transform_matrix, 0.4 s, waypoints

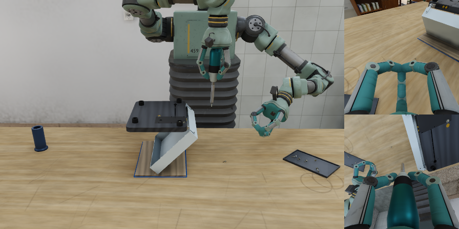R 492 11 288, -1 -1 -100, -77 -63 2, 22, tips 0 -19 146, 20 12 147, -13 9 146. L 533 162 103, 66 -61 -45, -41 -78 46, 0, tips 0 6 132, 6 -3 132, -6 -4 132. Base. Camera 1416 -90 515, -93 -4 -37, -4 100 -1
right matrix: 0.635 -0.772 -0.013 0.492 -0.772 -0.635 -0.011 0.011 0.001 0.017 -1.000 0.288; gripper: 0.022; thumb: 0.000 -0.019 0.146; index: 0.020 0.012 0.147; middle: -0.013 0.009 0.146
left matrix: 0.632 -0.414 0.655 0.533 0.117 -0.785 -0.609 0.162 0.766 0.461 -0.447 0.103; gripper: 0.000; thumb: 0.000 0.006 0.132; index: 0.006 -0.003 0.132; middle: -0.006 -0.004 0.132
base: 0.000 0.000 0.000

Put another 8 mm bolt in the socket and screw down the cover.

right matrix: 0.499 -0.866 -0.019 0.450 -0.866 -0.499 0.012 -0.061 -0.020 0.010 -1.000 0.309; gripper: 0.008; thumb: 0.000 0.007 0.130; index: -0.012 -0.009 0.123; middle: 0.016 -0.009 0.123
left matrix: 0.867 -0.220 0.447 0.537 -0.030 -0.919 -0.393 0.241 0.497 0.327 -0.804 0.085; gripper: 0.006; thumb: 0.000 0.010 0.132; index: 0.010 -0.006 0.132; middle: -0.009 -0.006 0.133
